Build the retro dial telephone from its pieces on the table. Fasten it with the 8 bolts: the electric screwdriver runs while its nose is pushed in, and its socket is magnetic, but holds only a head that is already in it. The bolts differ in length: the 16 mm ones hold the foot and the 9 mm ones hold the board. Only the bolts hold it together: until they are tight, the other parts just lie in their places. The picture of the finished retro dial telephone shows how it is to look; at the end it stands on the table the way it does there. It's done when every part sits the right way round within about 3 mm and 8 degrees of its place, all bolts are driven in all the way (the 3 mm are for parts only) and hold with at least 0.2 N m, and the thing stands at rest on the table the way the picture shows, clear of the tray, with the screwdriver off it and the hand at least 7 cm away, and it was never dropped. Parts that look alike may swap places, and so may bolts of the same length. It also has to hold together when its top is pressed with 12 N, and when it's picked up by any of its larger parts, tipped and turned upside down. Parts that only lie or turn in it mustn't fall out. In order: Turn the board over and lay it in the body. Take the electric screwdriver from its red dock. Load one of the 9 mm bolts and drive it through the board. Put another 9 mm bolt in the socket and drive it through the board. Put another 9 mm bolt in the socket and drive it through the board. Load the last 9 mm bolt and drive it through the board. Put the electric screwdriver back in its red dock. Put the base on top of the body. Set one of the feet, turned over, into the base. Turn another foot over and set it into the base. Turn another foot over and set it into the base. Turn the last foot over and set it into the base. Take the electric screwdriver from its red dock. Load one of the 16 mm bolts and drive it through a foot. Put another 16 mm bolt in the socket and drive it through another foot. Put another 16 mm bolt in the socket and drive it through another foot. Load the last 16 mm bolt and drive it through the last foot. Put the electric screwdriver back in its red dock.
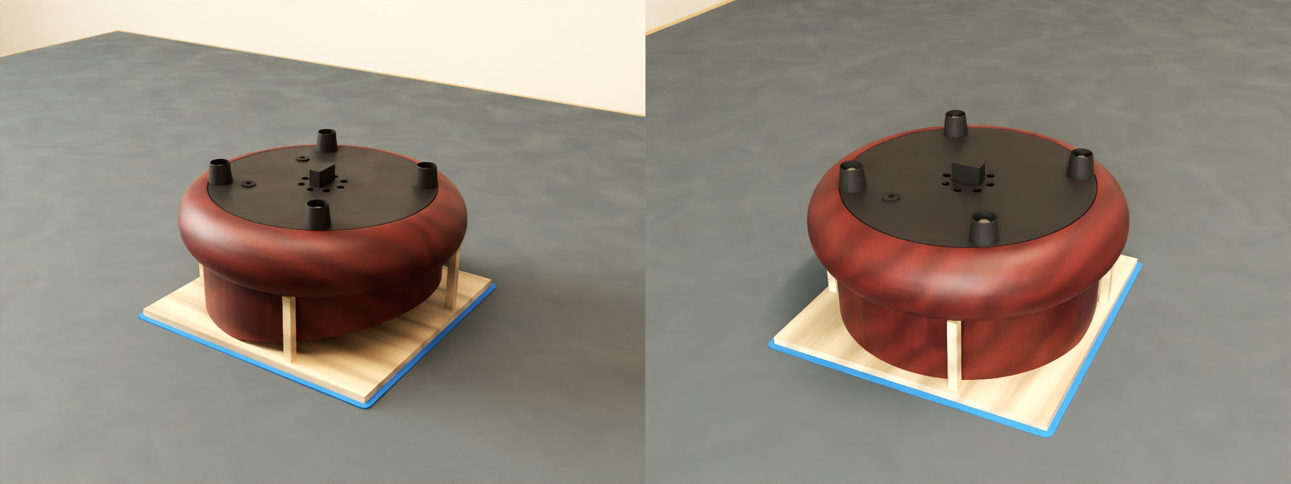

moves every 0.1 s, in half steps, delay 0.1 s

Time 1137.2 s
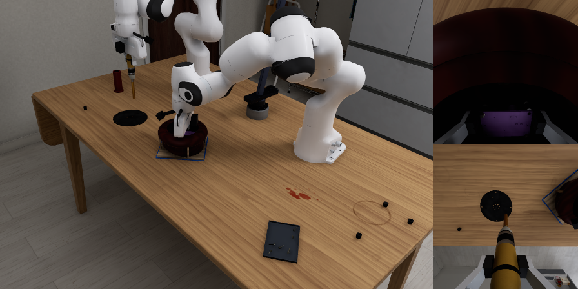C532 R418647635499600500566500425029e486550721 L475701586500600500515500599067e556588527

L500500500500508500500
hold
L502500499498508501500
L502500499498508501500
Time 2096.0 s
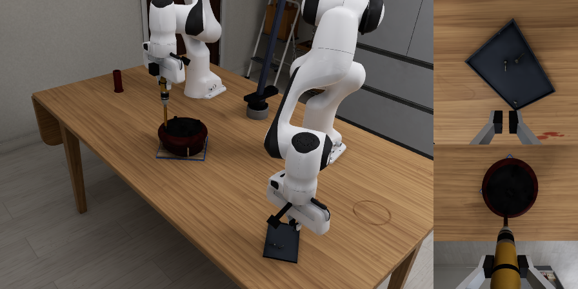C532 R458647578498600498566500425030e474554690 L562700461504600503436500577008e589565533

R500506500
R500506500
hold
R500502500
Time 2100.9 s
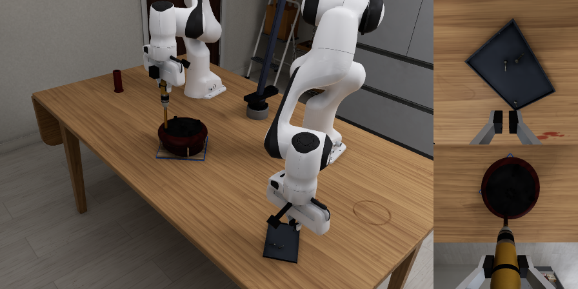C532 R458649578498600498566500425030e473554689 L562700461504600503436500577008e589565533

hold
hold
R500500500
hold
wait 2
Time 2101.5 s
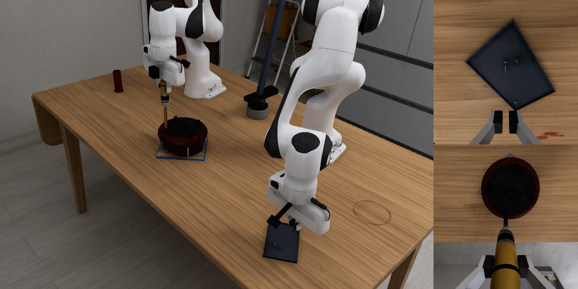C532 R458649578499600498566500425030e475554689 L562700461504600503436500577008e589565533

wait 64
R500502500
R500506500
R500510500
R500512500
R500510500
R500510500
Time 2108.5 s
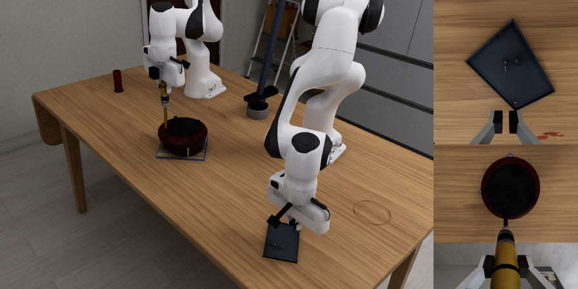C532 R458650578498600499566500425030e474554689 L562700461504600503436500577008e589565533

R500510500
hold
hold
hold
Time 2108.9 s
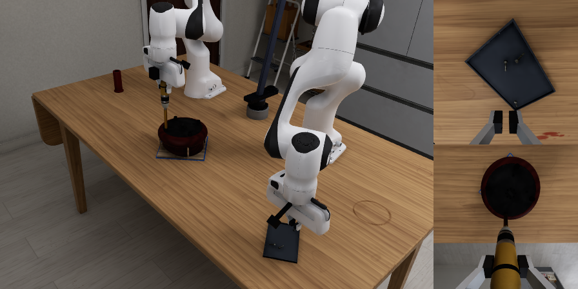C532 R458650578498600499566500425030e474554688 L562700461504600503436500577008e589565533

hold
hold
R500510500
R500512500 L492508493
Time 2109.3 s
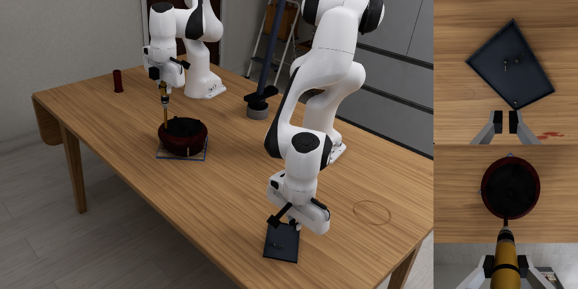C532 R458650578498600499566500425030e474554688 L562700461504600503436500577008e589565533

R500512500 L481522484e501520474
L473534478500502500500
R500512500 L471538474e505536456
L473534478
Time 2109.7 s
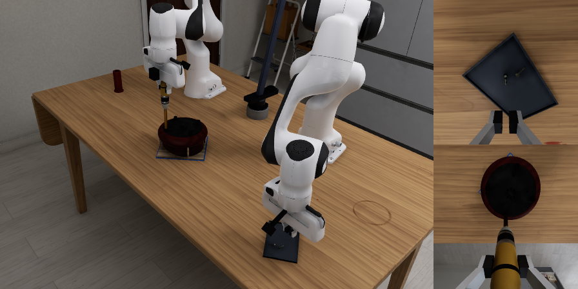C532 R458651578498600499566500425030e474555688 L558705457505600503436501577008e589569529

L482530483500502500500
L490522490
L498518497
L500514500
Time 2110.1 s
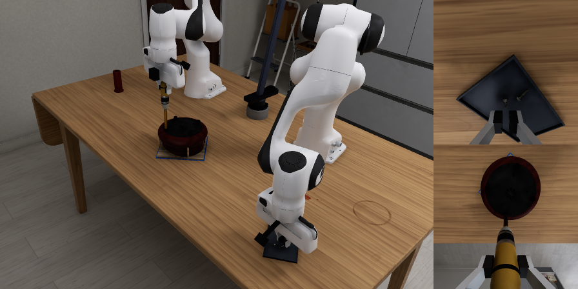C532 R458651578498600499566500425030e474555688 L555711454505600503437501578008e588575523

R500512500 L498512501e508508491
L500508500
L502504499
hold
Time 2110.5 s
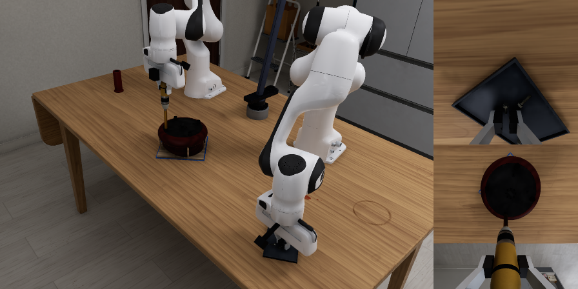C532 R458651578498600499566500425030e474555688 L554713454505600503437501578008e589576521

R500512503
L500500500
R500514500
hold
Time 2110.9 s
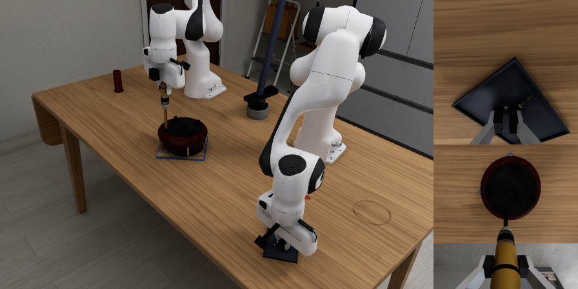C532 R458651578498600498566500425030e474555688 L554713454505600503437501578008e589576521

hold
hold
hold
hold
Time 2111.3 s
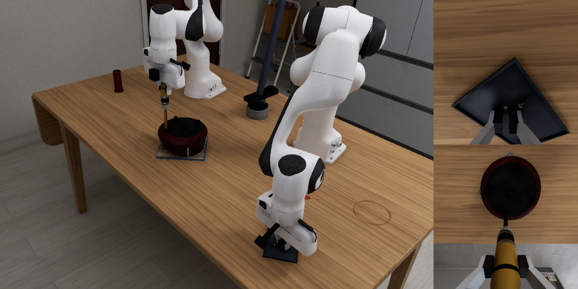C532 R458651578498600499566500425030e474555688 L554713454505600503437501578008e589576521

L500502500
hold
L500502500
R498512501 L500502500
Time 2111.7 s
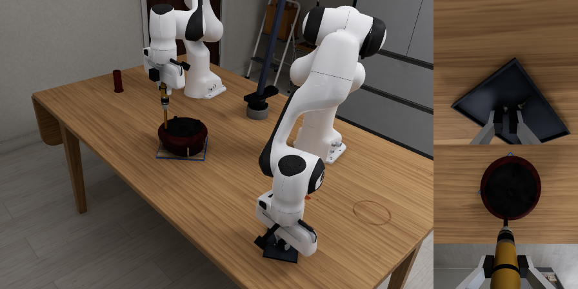C532 R458651578498600499566500425030e474555688 L554713454505600503437501578008e589576521

hold
hold
R501512502
hold
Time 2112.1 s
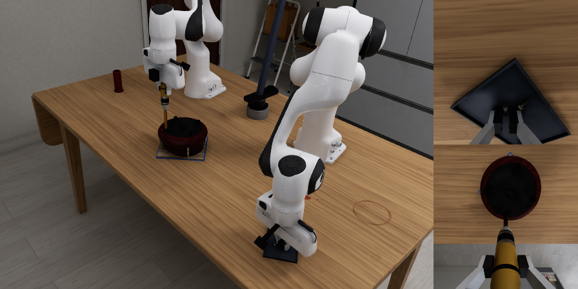C532 R458652578499600499566500425030e474555688 L554713454505600503437501578008e589577520

hold
hold
hold
L500500500500500500492
